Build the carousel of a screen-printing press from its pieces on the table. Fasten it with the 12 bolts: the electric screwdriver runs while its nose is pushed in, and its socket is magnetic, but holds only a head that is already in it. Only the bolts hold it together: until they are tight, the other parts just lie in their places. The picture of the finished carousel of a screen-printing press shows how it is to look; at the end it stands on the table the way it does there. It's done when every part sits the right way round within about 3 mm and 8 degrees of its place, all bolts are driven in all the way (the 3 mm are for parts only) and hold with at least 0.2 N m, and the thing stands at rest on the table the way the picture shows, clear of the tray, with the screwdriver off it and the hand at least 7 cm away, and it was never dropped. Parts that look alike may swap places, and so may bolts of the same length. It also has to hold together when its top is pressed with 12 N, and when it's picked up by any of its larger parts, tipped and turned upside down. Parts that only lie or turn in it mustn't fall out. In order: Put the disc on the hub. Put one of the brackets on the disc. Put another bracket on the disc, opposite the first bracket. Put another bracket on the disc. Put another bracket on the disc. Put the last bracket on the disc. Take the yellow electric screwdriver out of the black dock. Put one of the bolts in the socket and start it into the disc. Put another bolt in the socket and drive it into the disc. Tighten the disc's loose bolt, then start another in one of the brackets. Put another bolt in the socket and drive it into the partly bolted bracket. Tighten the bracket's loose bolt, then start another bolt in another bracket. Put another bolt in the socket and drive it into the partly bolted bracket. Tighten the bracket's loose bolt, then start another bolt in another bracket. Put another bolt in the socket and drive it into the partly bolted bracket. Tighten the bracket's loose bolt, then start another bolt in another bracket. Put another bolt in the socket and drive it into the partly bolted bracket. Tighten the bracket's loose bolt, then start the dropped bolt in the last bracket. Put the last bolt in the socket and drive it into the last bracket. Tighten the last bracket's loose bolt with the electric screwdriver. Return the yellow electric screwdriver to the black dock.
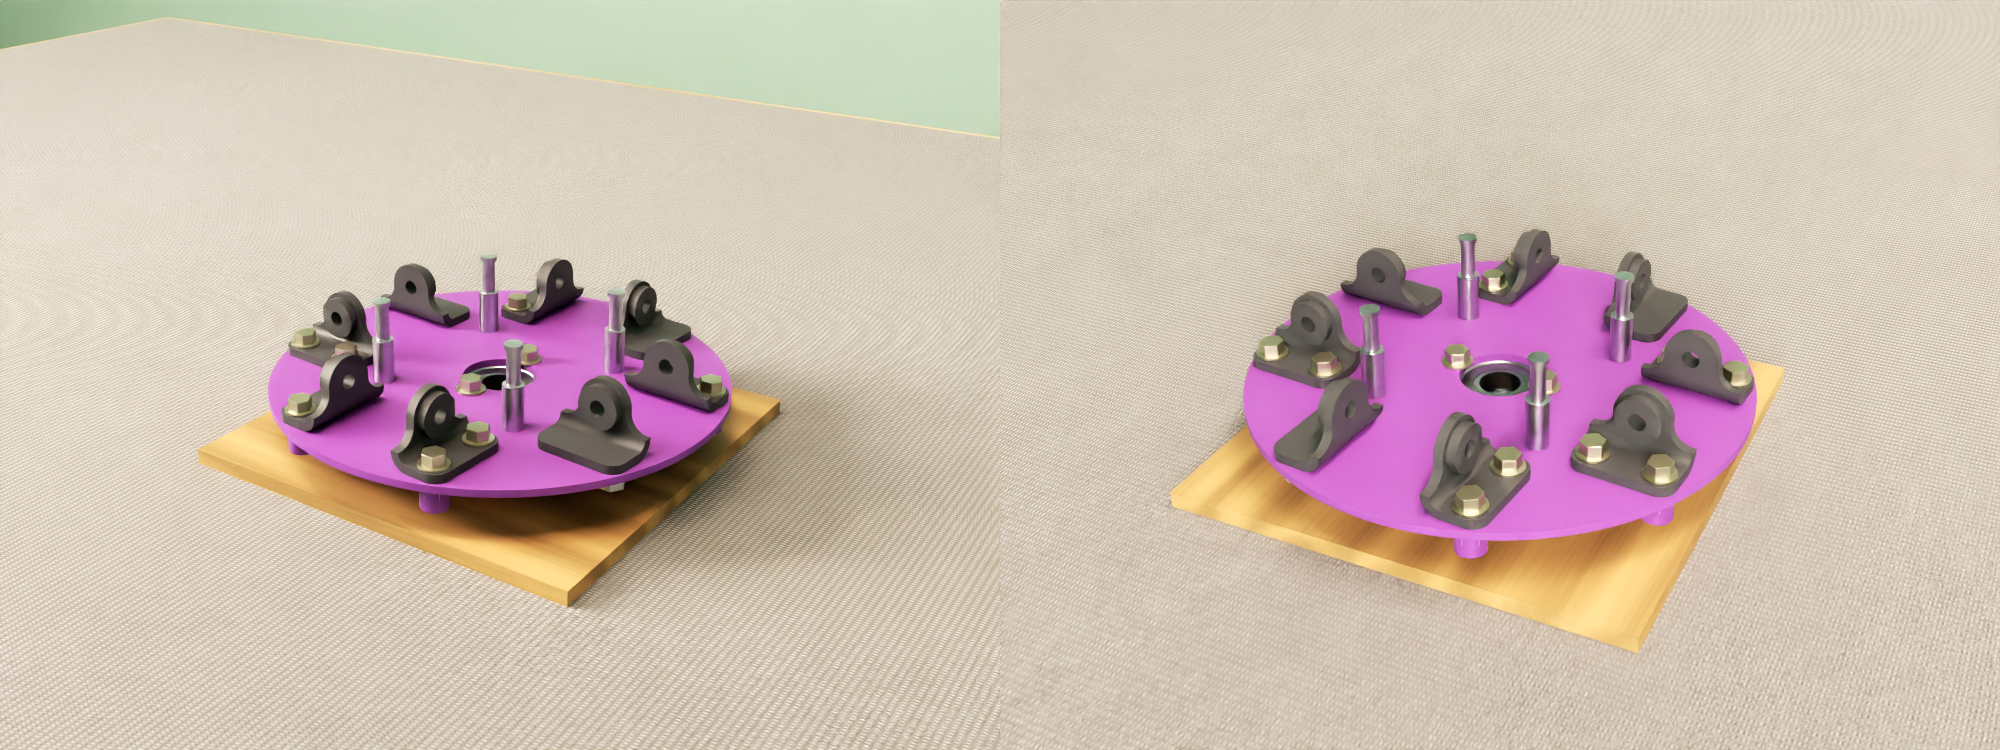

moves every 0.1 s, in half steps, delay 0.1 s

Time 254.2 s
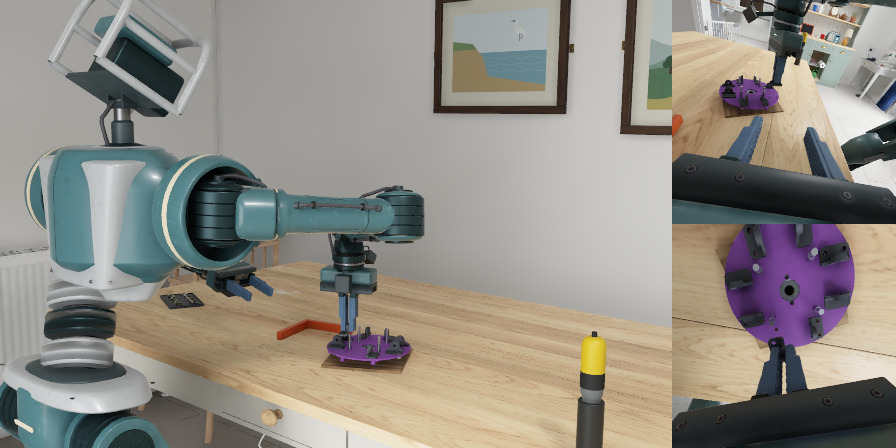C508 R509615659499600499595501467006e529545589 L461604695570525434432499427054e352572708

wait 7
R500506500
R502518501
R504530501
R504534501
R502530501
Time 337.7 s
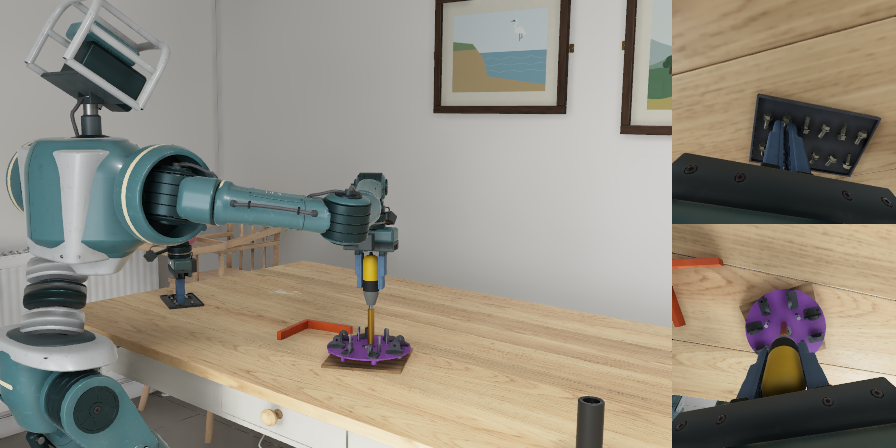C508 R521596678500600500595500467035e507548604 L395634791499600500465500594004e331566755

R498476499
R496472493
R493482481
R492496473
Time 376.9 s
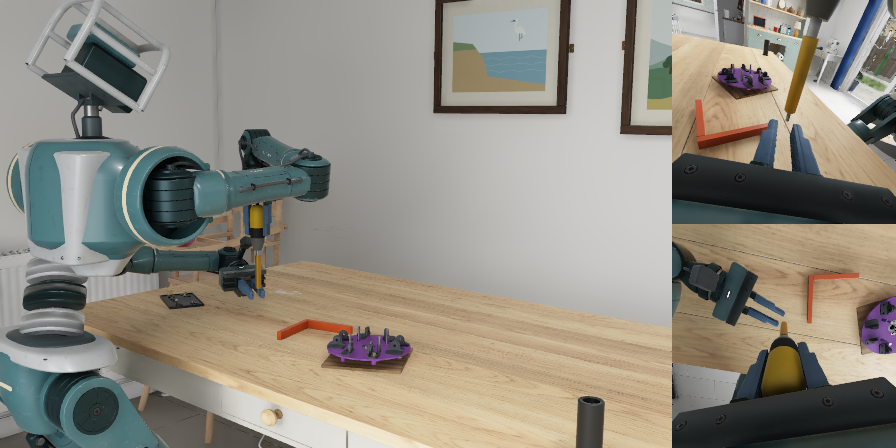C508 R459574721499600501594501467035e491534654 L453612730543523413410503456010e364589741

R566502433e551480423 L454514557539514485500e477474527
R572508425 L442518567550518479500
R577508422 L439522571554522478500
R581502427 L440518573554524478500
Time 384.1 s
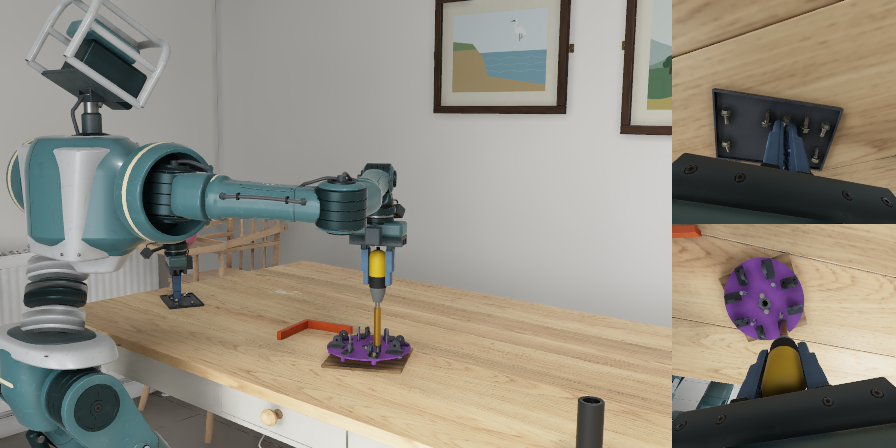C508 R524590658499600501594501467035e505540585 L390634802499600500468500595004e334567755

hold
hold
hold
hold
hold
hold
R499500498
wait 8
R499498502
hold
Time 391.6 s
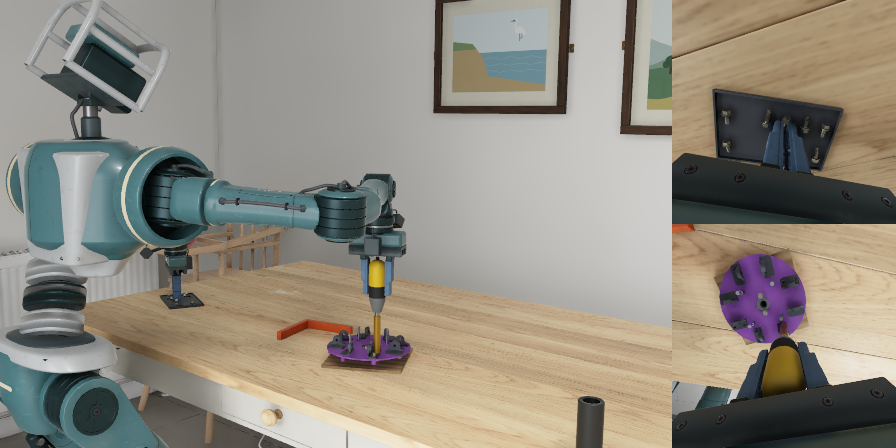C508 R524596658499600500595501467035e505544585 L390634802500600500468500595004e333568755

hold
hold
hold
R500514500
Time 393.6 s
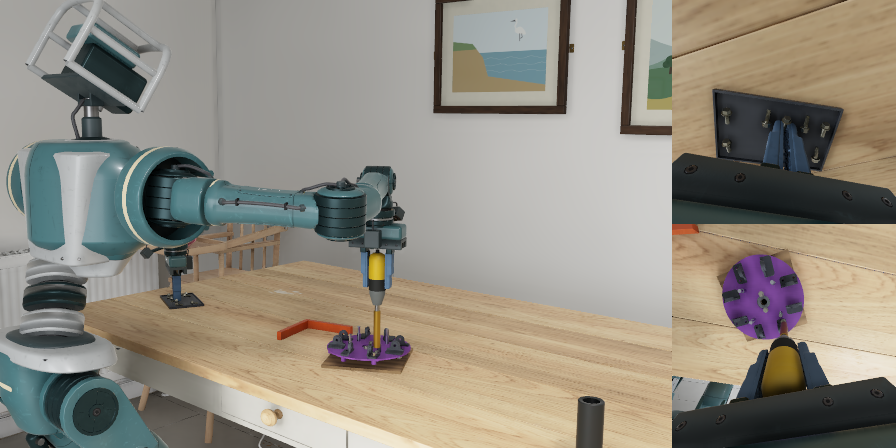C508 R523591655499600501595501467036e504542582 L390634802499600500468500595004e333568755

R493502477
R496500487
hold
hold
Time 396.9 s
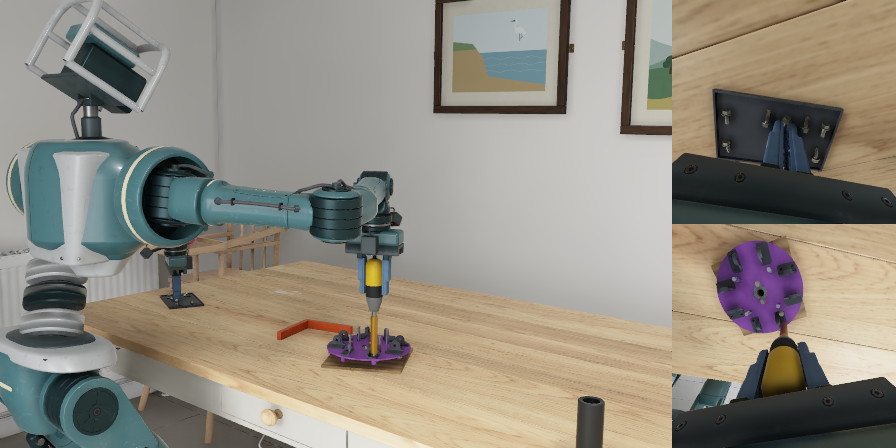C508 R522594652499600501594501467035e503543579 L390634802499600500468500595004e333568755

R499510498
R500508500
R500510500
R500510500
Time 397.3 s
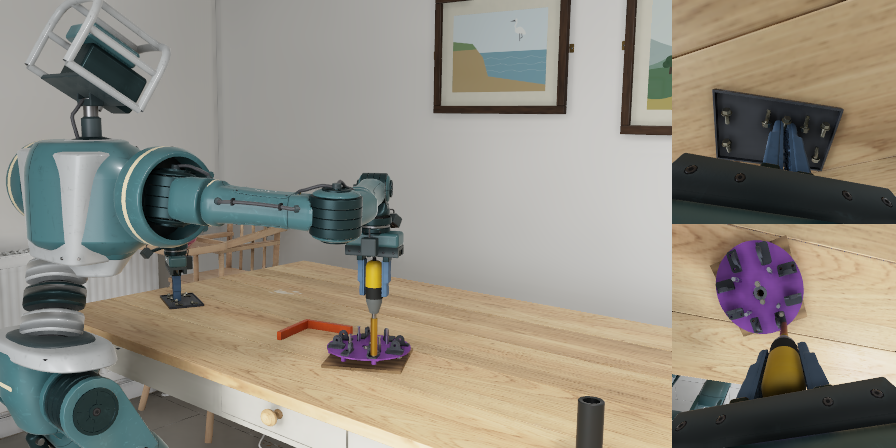C508 R522595652499600501595501467036e503543579 L390634802499600500468500595004e333568755

R499512498
hold
R500512500
hold
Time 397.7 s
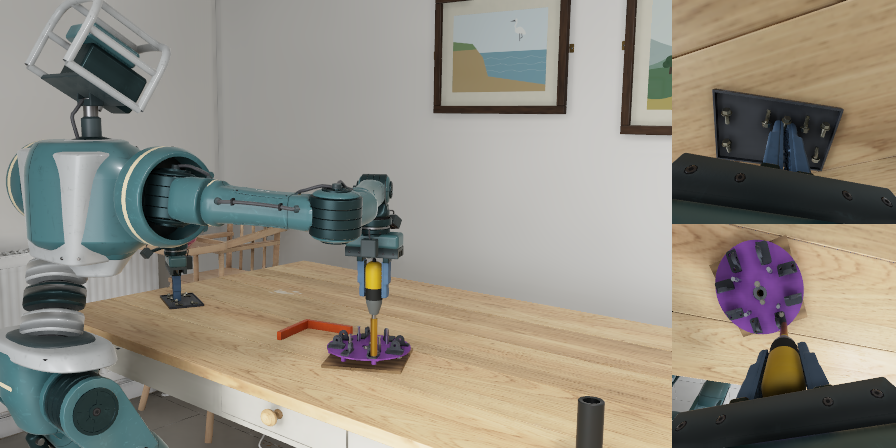C508 R522596652499600501595501467036e503543579 L390634802499600500468500595004e333568755

R500512500
hold
R499512498
hold
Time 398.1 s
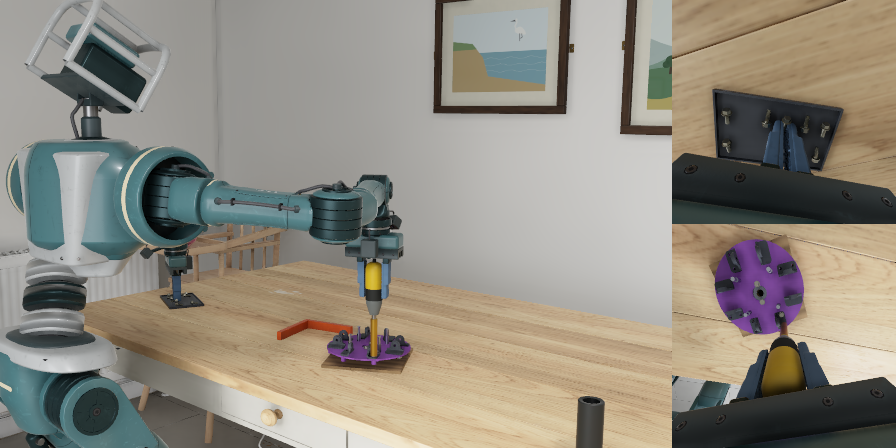C508 R522596652499600501595501467036e503543579 L390634802500600500468500595004e333568755

R500514500
hold
hold
hold
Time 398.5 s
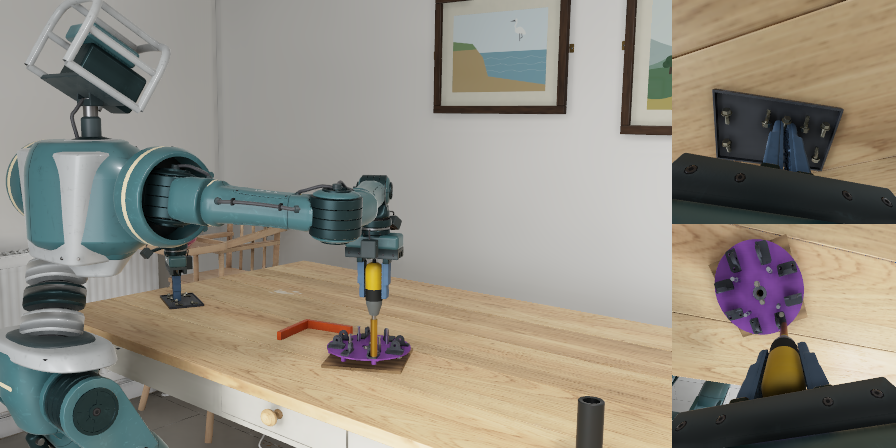C508 R522596652499600501595501467036e503544579 L390634802500600500468500595004e333568755

R499514498
hold
hold
hold
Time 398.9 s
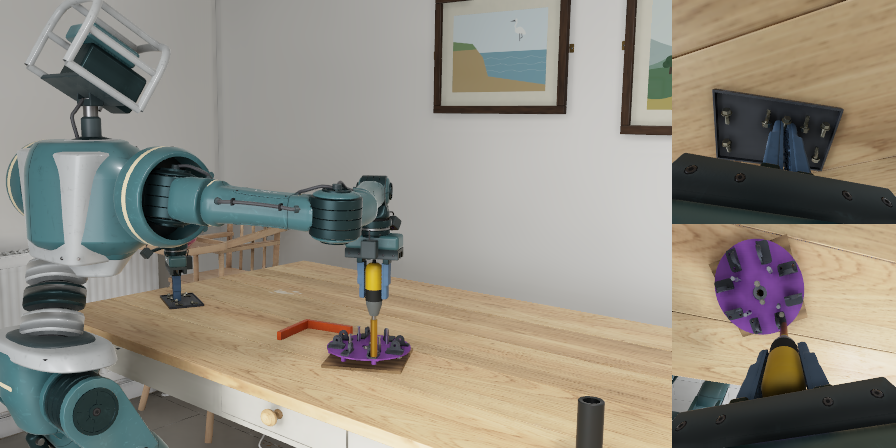C508 R522596652500600501595501468036e503544579 L390634802500600500468500595004e333568755

hold
hold
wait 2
Re495552504
hold
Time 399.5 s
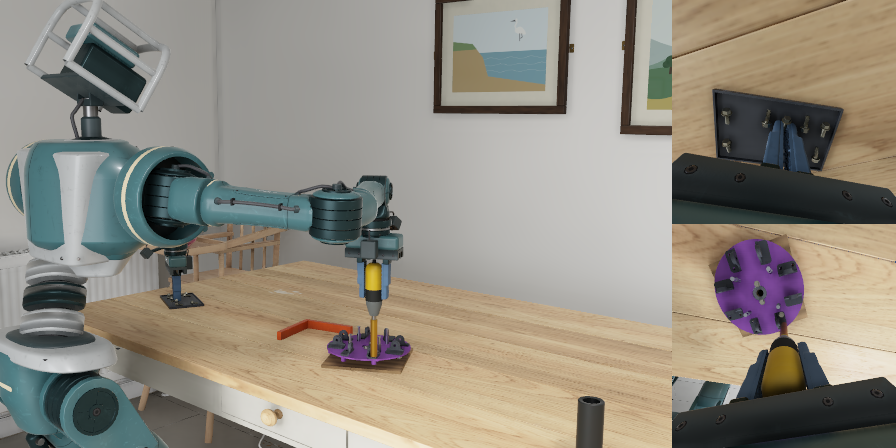C508 R522596653500600501595500468036e503546580 L390634802500600500468500595004e333568755

hold
hold
hold
hold
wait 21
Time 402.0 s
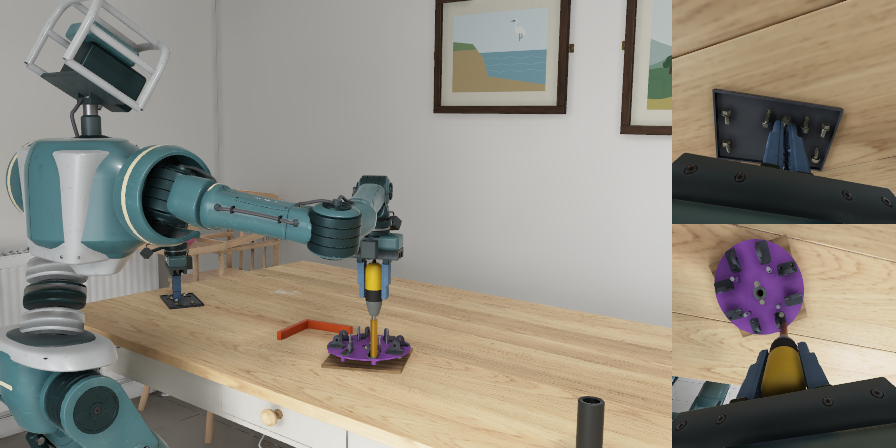C508 R522596652500600501594501467036e502550580 L390634802500600500468500595004e333568755

hold
hold
hold
hold
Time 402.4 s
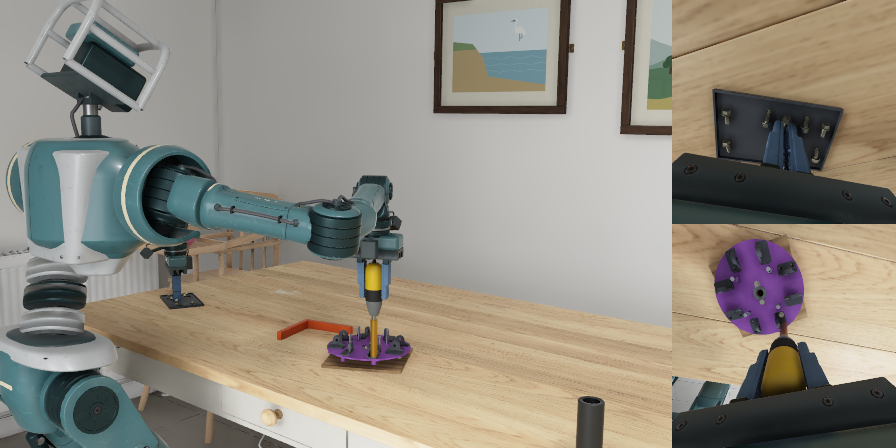C508 R522596652500600501594501467036e502550580 L390634802500600500468500595004e333568755

hold
R500508500 L500496500
R499498498 L499484502
R499484498 L504468499498496501500
R499472498 L515462487494490500500
R497454503 L530468468484480496500
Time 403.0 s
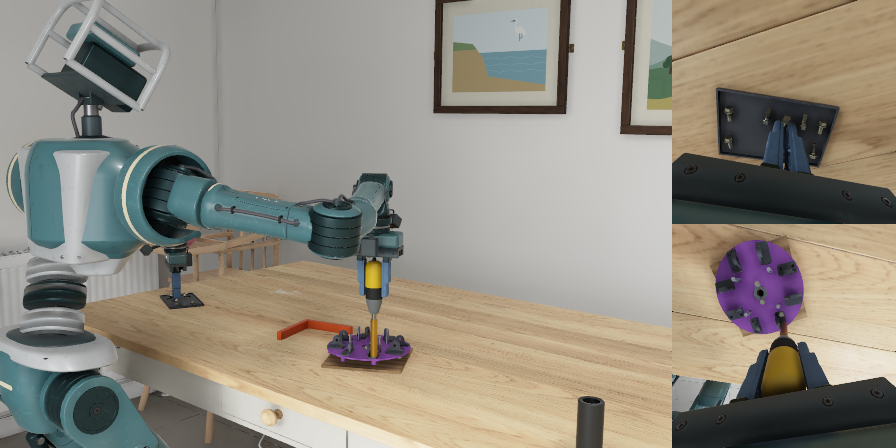C508 R522593652499600501595501467036e502549580 L391629801499600498465502594004e333566755

R493436510 L549484444473466493500
R478440525 L562496426464456492500
R457458548 L571500415458450491500
R441476563e517496558 L573498415457450494500
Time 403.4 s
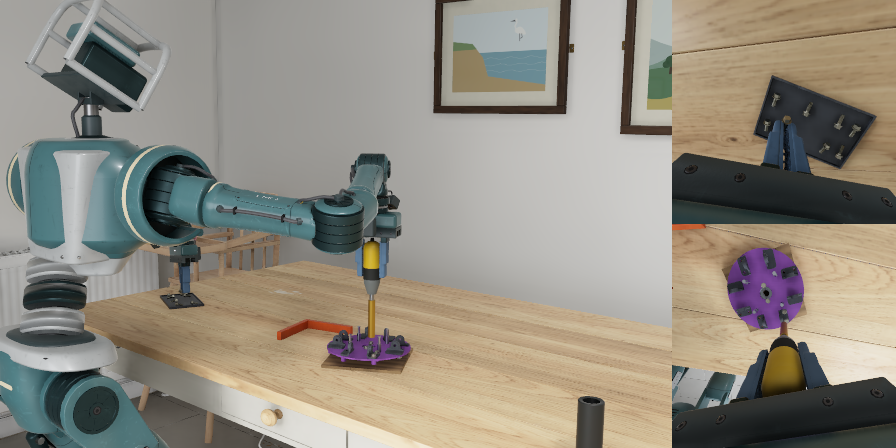C508 R517582658499600501594501467036e504548586 L404626786509597475440525576004e339570755

R432486569e515488560 L570498418456452498500e531526493
R429488570e512478563 L569496416452452501500
R429488570e509478568 L568496418453454503500
R429490572e506474573 L569500416452456507500
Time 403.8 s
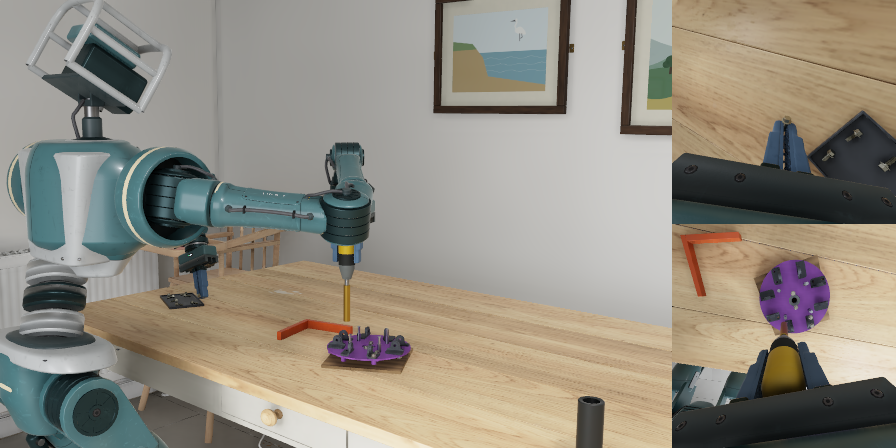C508 R505580671499600500594501467036e507544600 L417625771520586453421543544004e345575753

R431492572 L571498413449458510500
R434492569e499478575 L569492416449462512500
R434496567e495474576 L569490414448464515500
R435494571 L568486418445466518500
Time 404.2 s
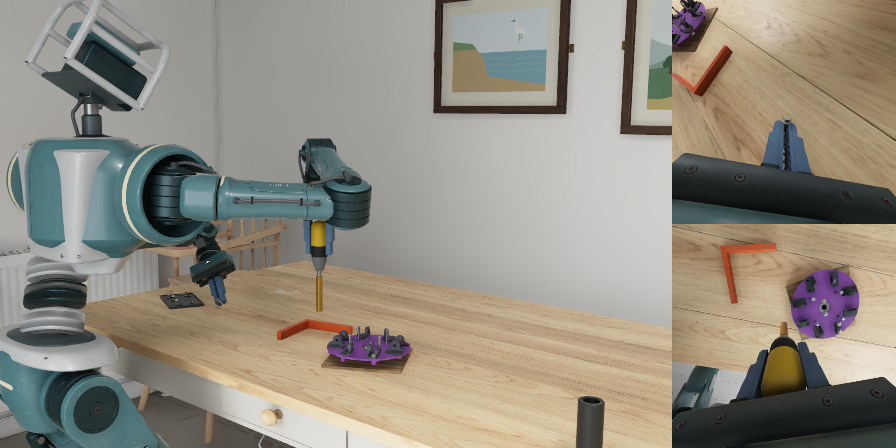C508 R490579686499600500594501467036e507539616 L433624753531566432410544502004e353583748

R435494571 L567488421445470520500
R435494573 L570492418444474522500
R432492576500498500500 L571490419445476524500
R432492576 L561490429448480523500
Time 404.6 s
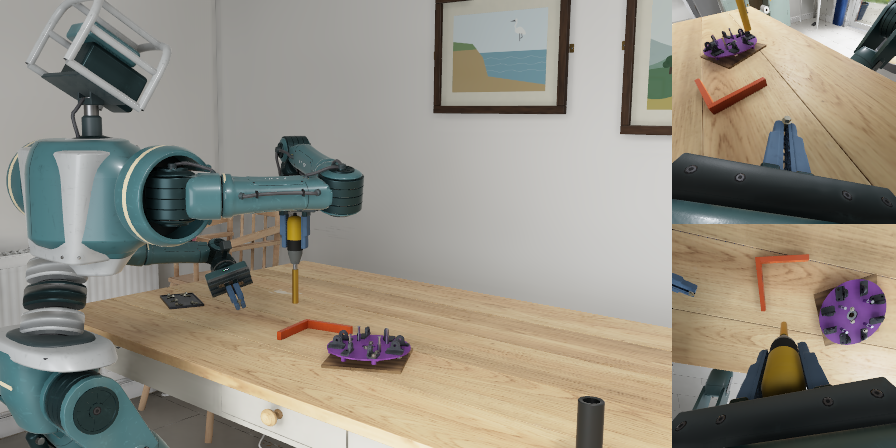C508 R476578701499600500595501467036e502538635 L447622736538541417408522468004e364589741

R430496574 L549490440456484519500
R429496572 L535488457466488514500
R434492567 L519478478
R450494552 L505478495496498501500
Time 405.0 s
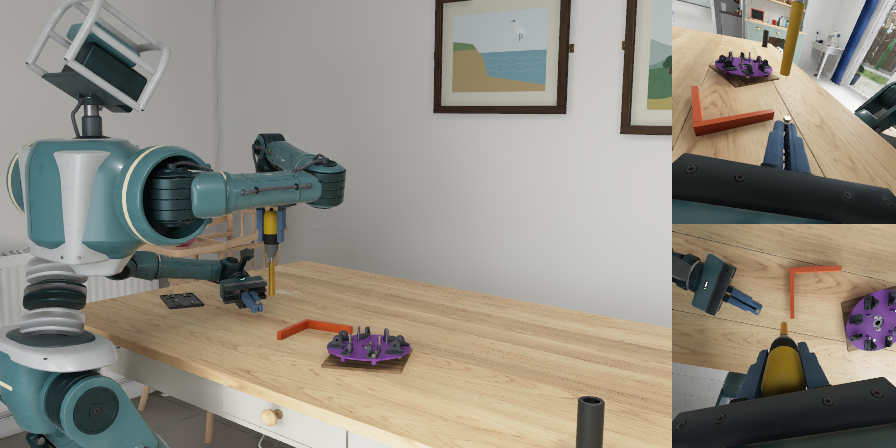C508 R461577717499600500595501468036e492536653 L457619725544521412411499455004e368592736

R471506529 L499486498
R491512511
R499508502 L500500500
hold
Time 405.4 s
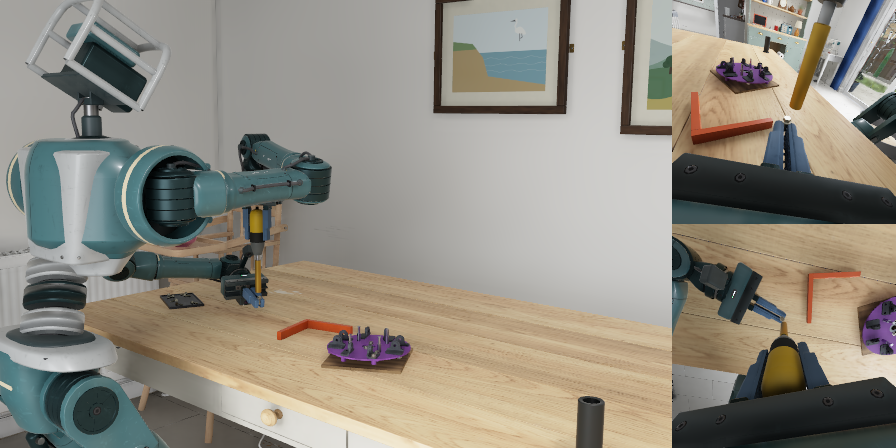C508 R456578723499600500595501468036e489536656 L457617724544521413411499455004e368593736

hold
hold
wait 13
L499496498
L500494494
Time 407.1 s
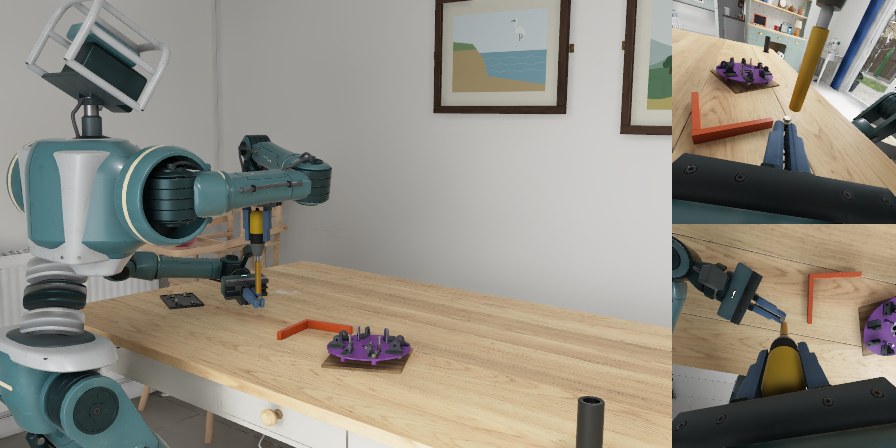C508 R456578723499600500595501468036e489536656 L457617724544521412411499455004e367592736

L500494492
L498494492
L498494494
L498496494
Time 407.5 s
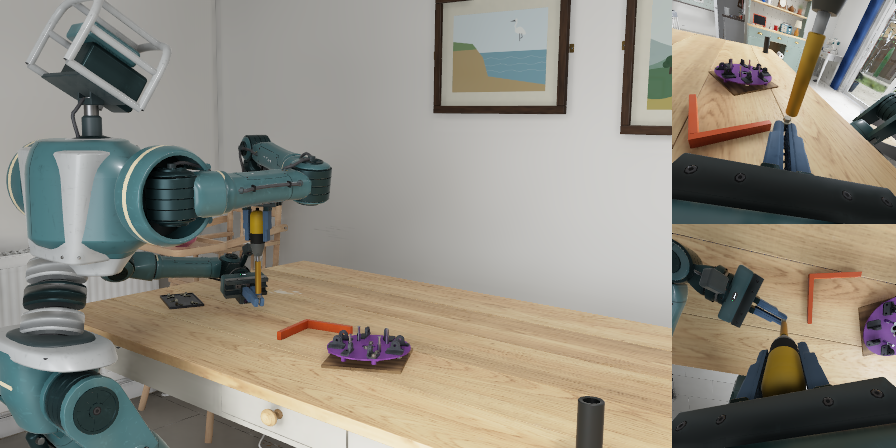C508 R456578723499600500595501468036e489536656 L457615723544521413411499455004e366593736

hold
L499498498
L499498498
hold
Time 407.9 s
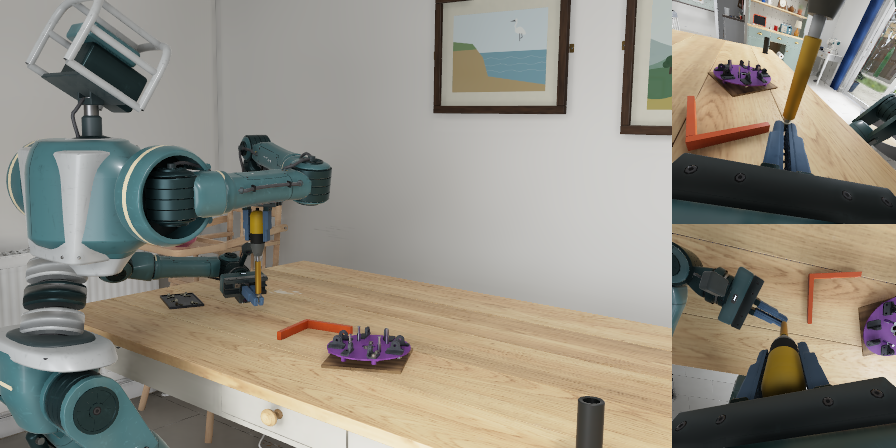C508 R456578723499600500595501468036e489536656 L457615722544521413411499455004e366593736

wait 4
L500498500
L500492500
L500486500
L500484500
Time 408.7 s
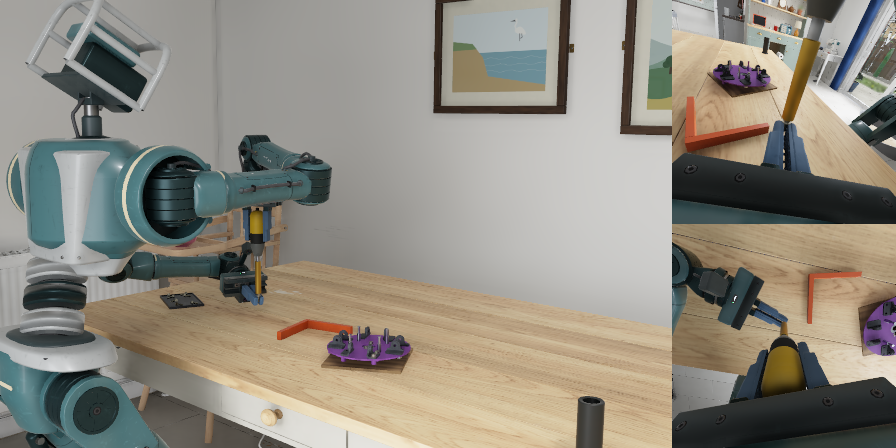C508 R456578723499600500595501468036e489536656 L457614722544521413411499455004e365593736

L500484500
hold
hold
hold
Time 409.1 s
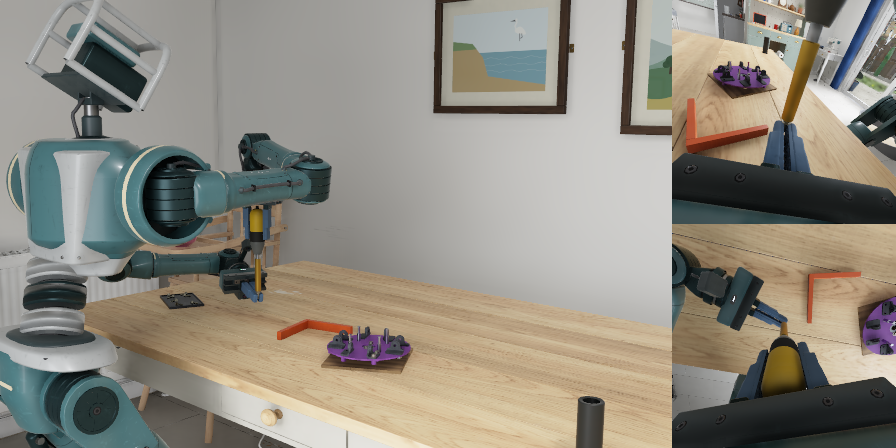C508 R456578723499600500595501468036e489536657 L457612722544521413411499455004e365593736

hold
hold
hold
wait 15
L500498500498500501515
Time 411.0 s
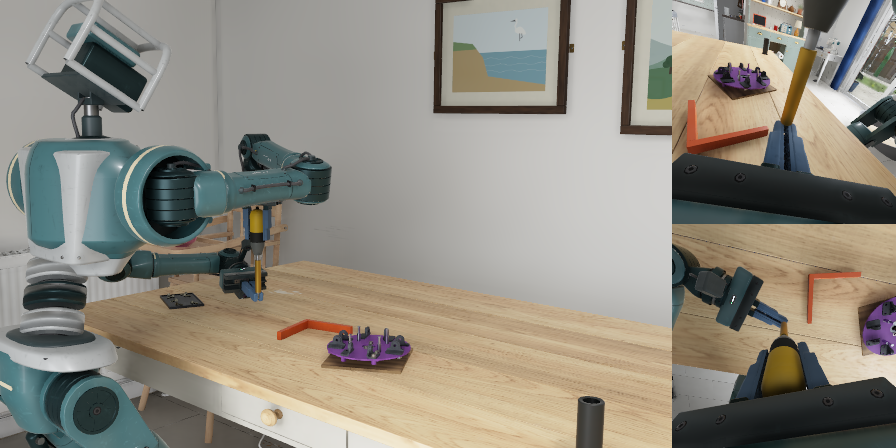C508 R456578723499600500595501468036e489536656 L457612722544521413411499455003e365593736

hold
hold
hold
R500496500 L498502501
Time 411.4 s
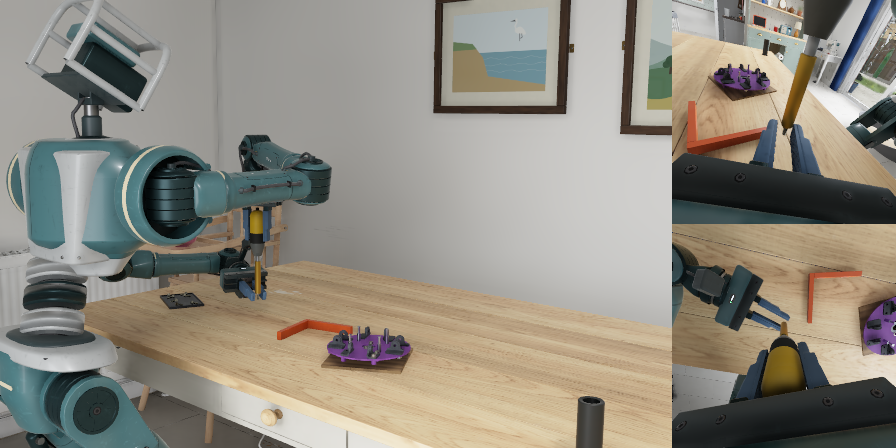C508 R456578723499600500595501468036e489536656 L457612722544520412411499455018e365593736

R500482500 L493504512
R502468499 L487506529502500499491
R525470487 L479506541507502496500
R554482472e530478458 L472508548517506493500
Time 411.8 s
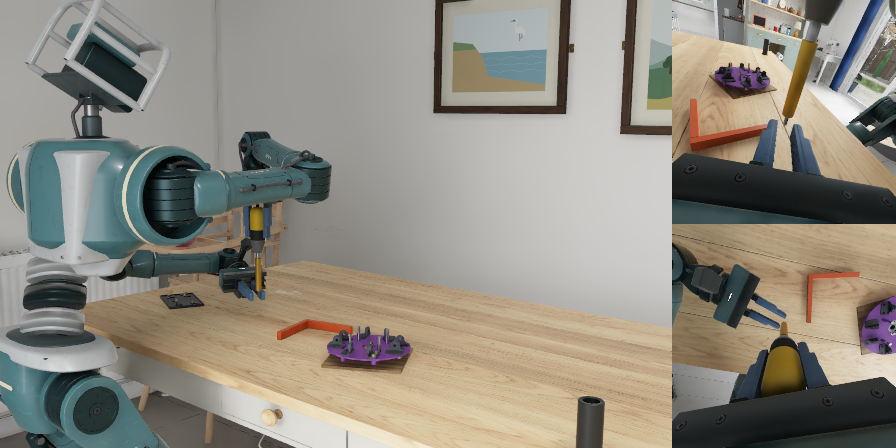C508 R457574722499600500595501468036e490534655 L454613727543522413410501456009e365592738

R580492458e541474440 L463512559532510487500
R587498454 L453514568544516481500
R590502451 L445516578552520477500
R591508449 L443522579554522476500
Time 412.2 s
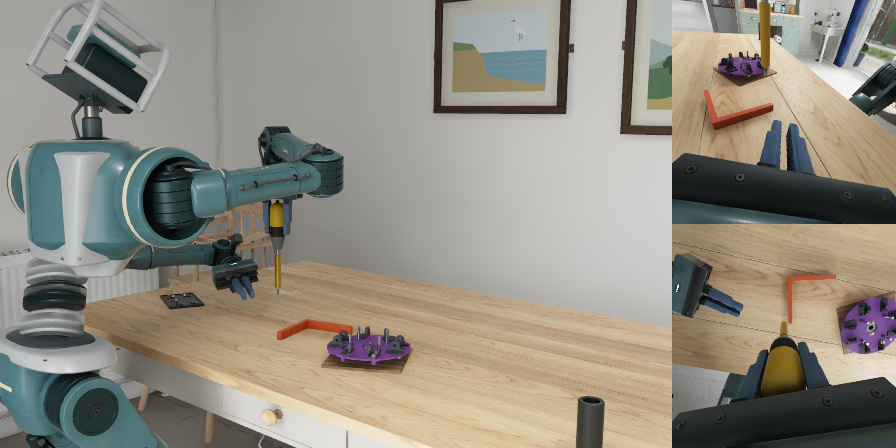C508 R475574712499600500595501468036e499532642 L445616741539541418408524469009e361586744

R593506448 L444520581554526478500
R591506449 L445518582555530480500
R595504448 L445518584553532483500
R597502447 L445518584551534483500
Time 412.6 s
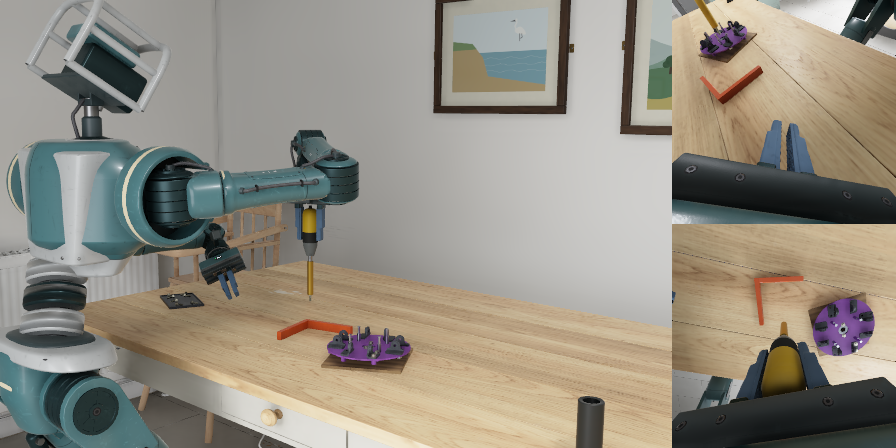C508 R493575703499600500595501468036e504534627 L434619756532563430410543497009e356580750

R593502446 L447520584548538486500
R590504445 L444520587549540488500
R588504446 L442518587548542493500
R587502446 L441516584546544495500
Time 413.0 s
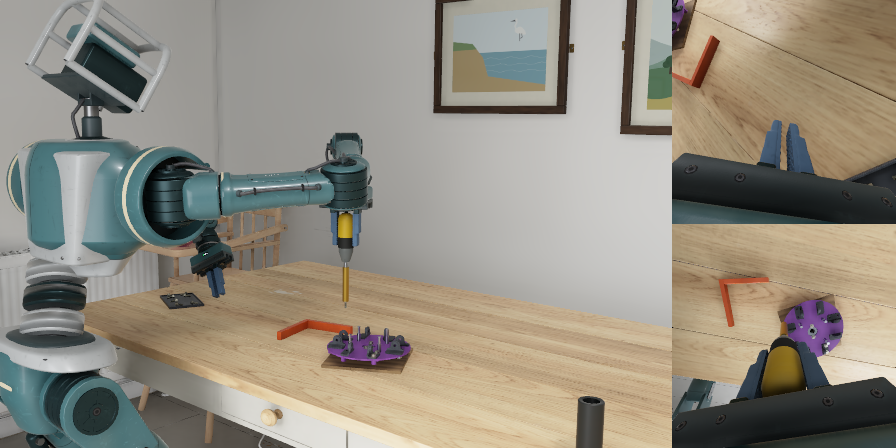C508 R515577690499600500595501468036e507535616 L421624776521585451421544543009e353574753

R591504447 L443512585545546498500
R592510451 L447510584544546500500
R591516453 L444508589542548502500e487472514
R582522458 L443508585539550505500
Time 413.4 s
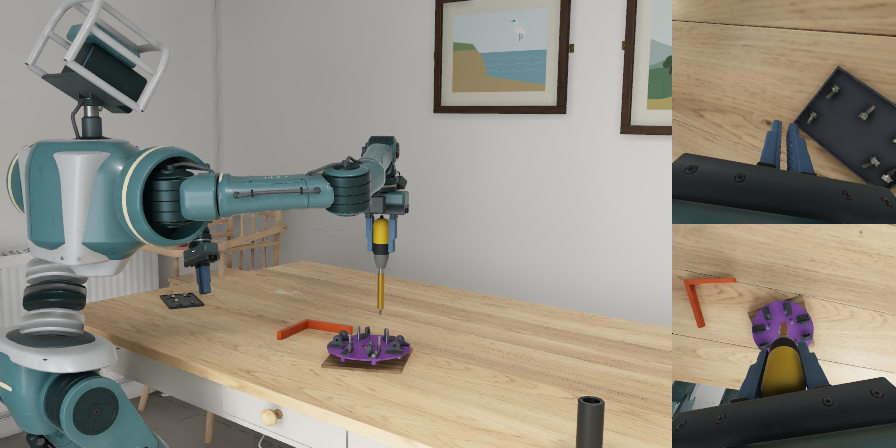C508 R532579680499600500595501468036e507536610 L410626792510596472439528574009e350569756

R552536472e501506487 L447506578535546507500
R521548488 L457506567531540508500
R501544498 L468504549523528506500
R496532499 L478506531516518504500
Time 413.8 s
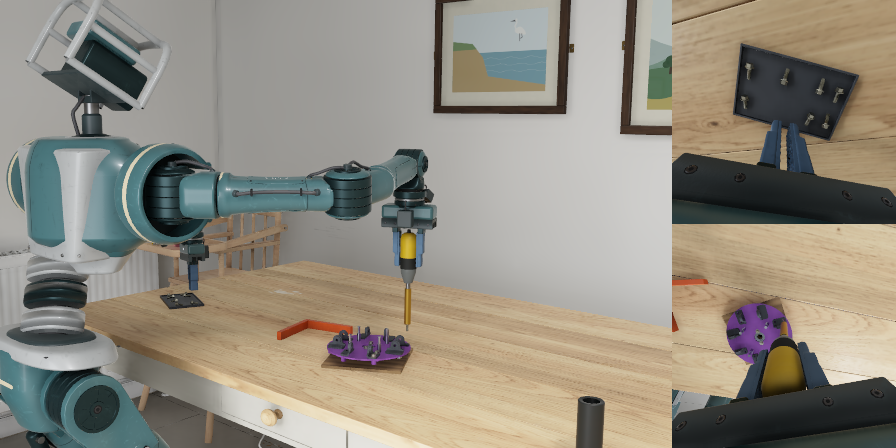C508 R541588675499600500595501468036e508539608 L399628809500600496467504594009e348565757

R496514499 L490502517509510502500
hold
hold
hold
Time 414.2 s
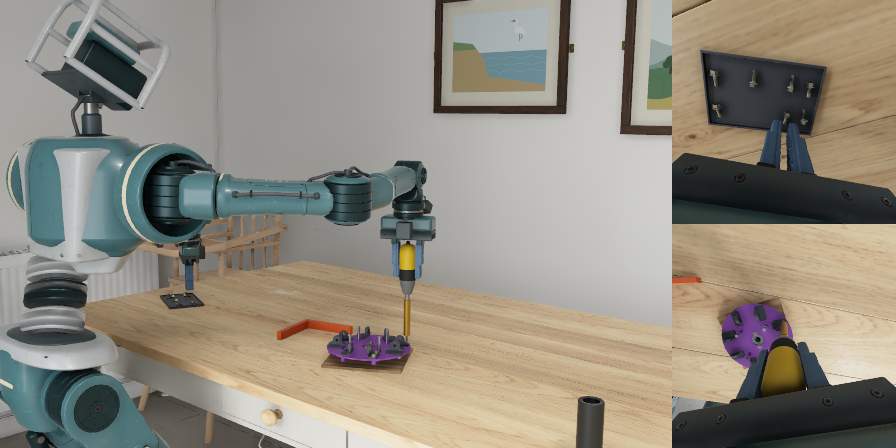C508 R541590675499600500595501468036e508540607 L397628811499600500471500596009e347565757

hold
hold
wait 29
R501498502 L500506500
R501498504 L500516500
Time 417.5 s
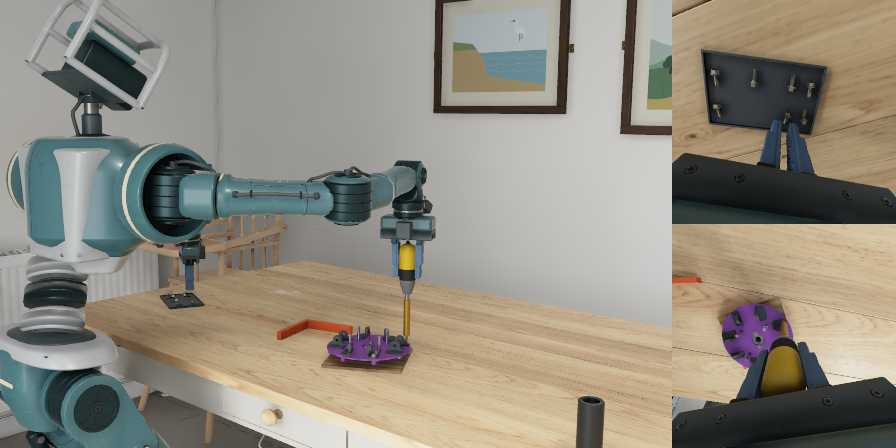C508 R541590675499600500595501468036e508540607 L397629811499600500471500596009e347565757

L501522502
R501498502 L499520502
R500500500 L498516501
L498510501
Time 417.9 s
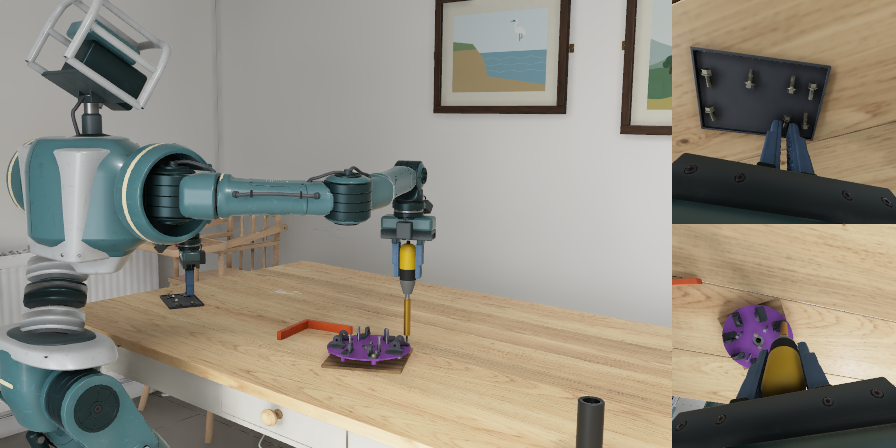C508 R541590676499600500595501468036e508540608 L397633811499600499471500596009e349566756

L500506500
L500506500
hold
hold
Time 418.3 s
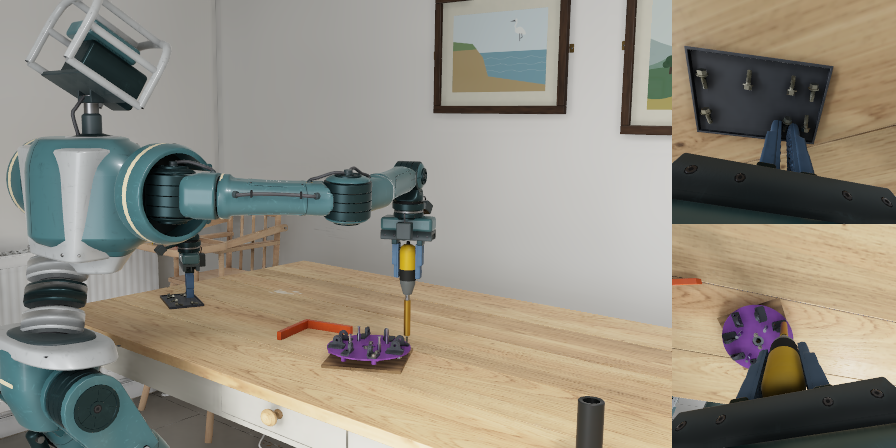C508 R541591675499600500595501468036e508540608 L397634811499600500471500596009e349567756

L500500500500500500491
hold
hold
hold
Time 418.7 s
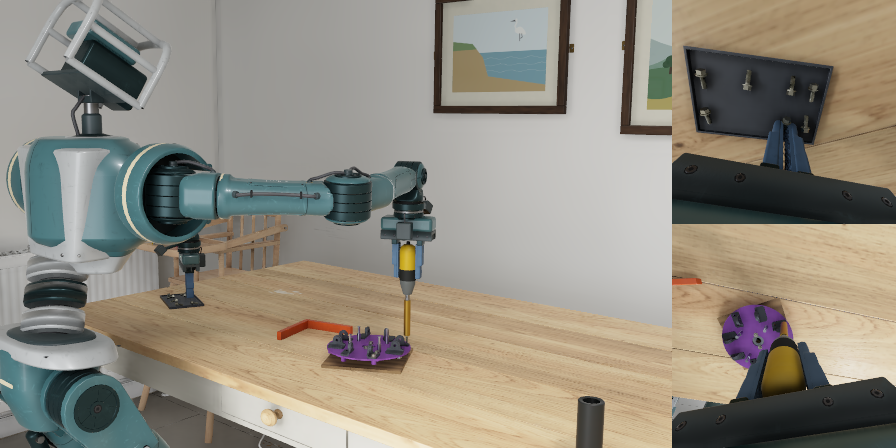C508 R541591675499600500595501468036e508540608 L397634811499600500471500596004e349567756

hold
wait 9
R499500498
R498502499
hold
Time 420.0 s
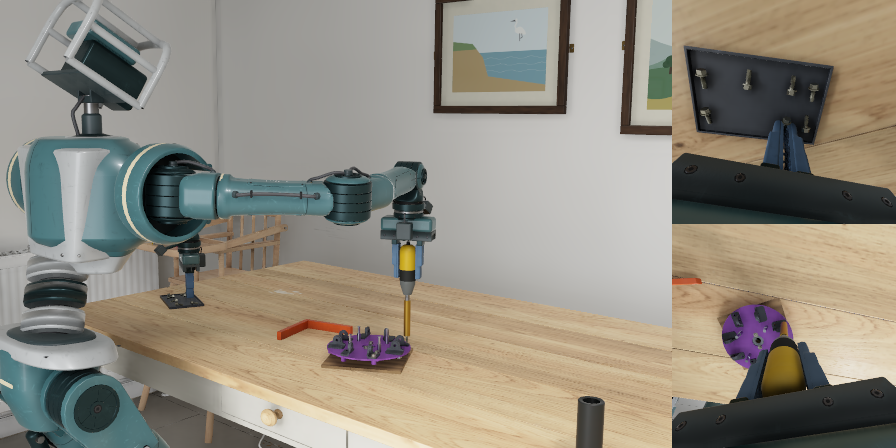C508 R541591675499600500595501468036e508540608 L397634811499600500471500596004e349567756

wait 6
R500500500
R500504500
R500504500
R500504500
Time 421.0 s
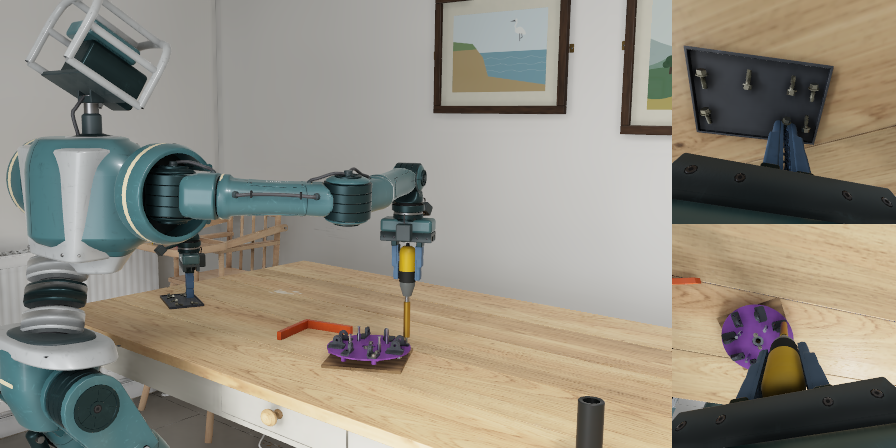C508 R541592675499600500595501468036e508540608 L397634811499600500471500596004e349567756

R500504500
R500504500
hold
hold
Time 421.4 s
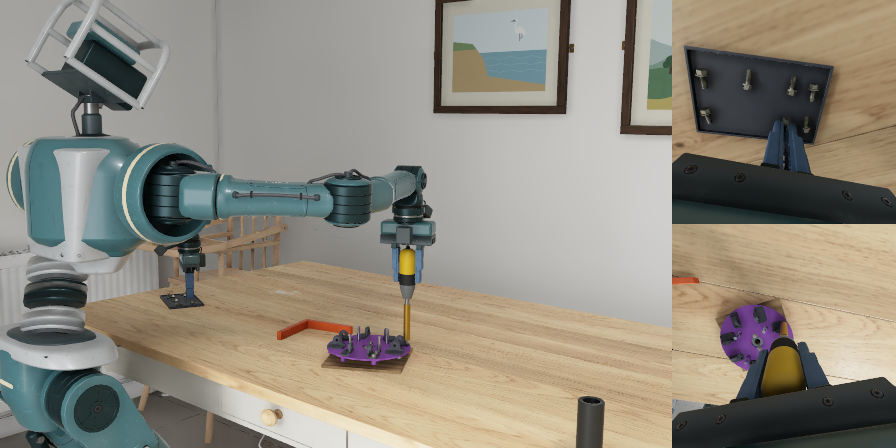C508 R541593675499600500595501468036e507541608 L397634811499600500471500596004e349567756

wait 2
Re500508500
hold
R498500501
R498506501
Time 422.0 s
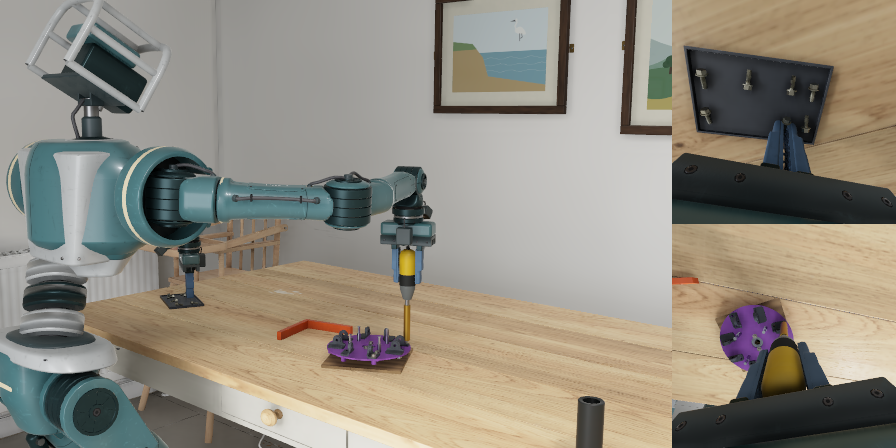C508 R541593675499600500595501468036e508542608 L397634811499600499471500596004e349568756

R498514501
R500514500
R500514500500502500500 L500502500
R502512499
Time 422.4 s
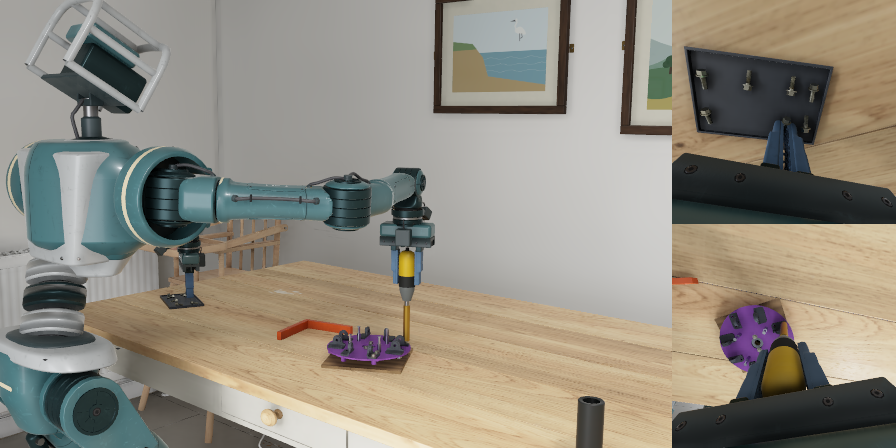C508 R541594675499600500595501468036e507542608 L397634811499600500471500596004e349568756

hold
hold
hold
hold
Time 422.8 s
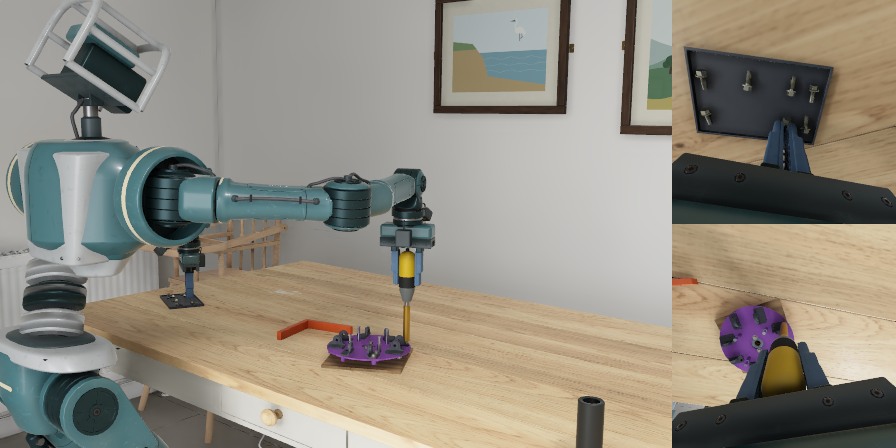C508 R541594676499600501594501467036e507542608 L397634811499600500471500596004e349568756

hold
hold
hold
R501510498
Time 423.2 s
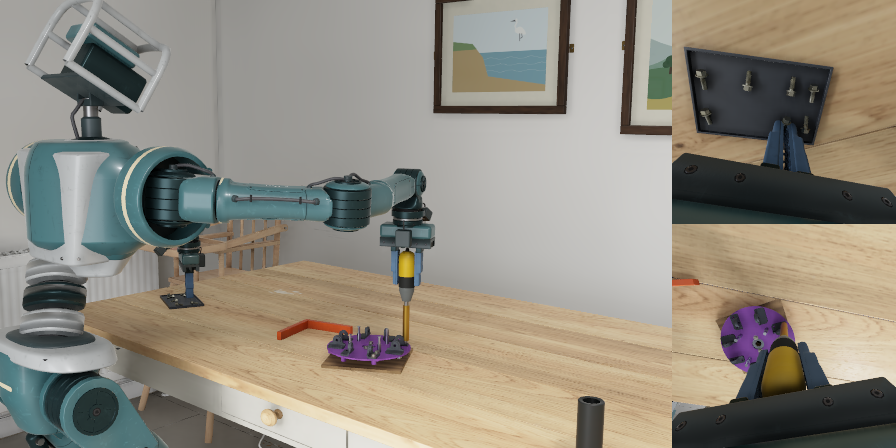C508 R541594675500600500594500467036e507542608 L397634811499600500471500596004e349568756

hold
hold
hold
hold
